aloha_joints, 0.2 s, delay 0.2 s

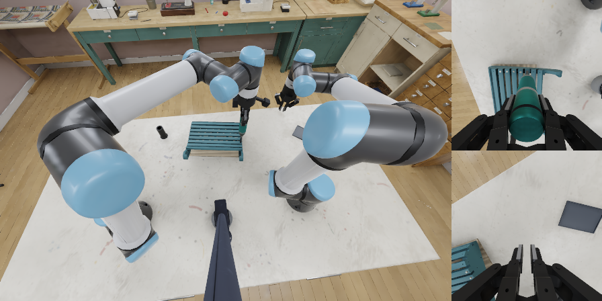R joints -15 -3 115 112 90 13, 518 -400 200, 1 0 -100, -46 -89 -1, 12. L joints 48 20 75 94 90 130, 381 -142 294, 1 0 -100, -99 14 -1, 39. Camera -94 -7 847, 49 -6 -87, -11 -99 0
[0.845, 0.341, 1.304, 1.646, 1.573, 2.273, 0.45, -0.254, -0.060, 2.015, 1.957, 1.566, 0.221, 0.14]

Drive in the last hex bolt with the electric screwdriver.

[0.825, 0.369, 1.215, 1.582, 1.573, 2.253, 0.34, -0.254, -0.060, 2.015, 1.957, 1.566, 0.220, 0.14]
